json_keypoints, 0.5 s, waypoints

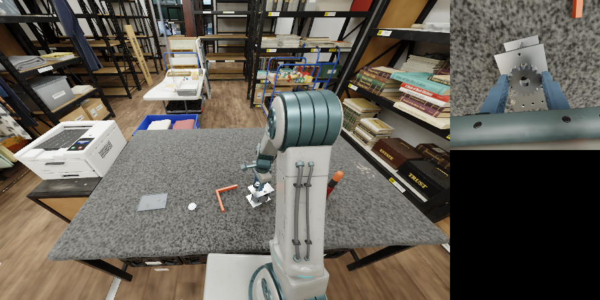R 464 2 140, 0 0 -100, 95 30 0, 43. Base. Camera 8 153 764, 75 2 -66, 3 -100 0
{"arm": {"points": [464.9, 2.0, 260.2, 434.2, -7.3, 140.3, 494.6, 11.9, 140.1]}, "base": [0.0, 0.0, 0.000]}

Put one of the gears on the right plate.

{"arm": {"points": [462.7, 1.8, 256.7, 436.9, -6.1, 136.8, 487.7, 10.2, 136.6]}}
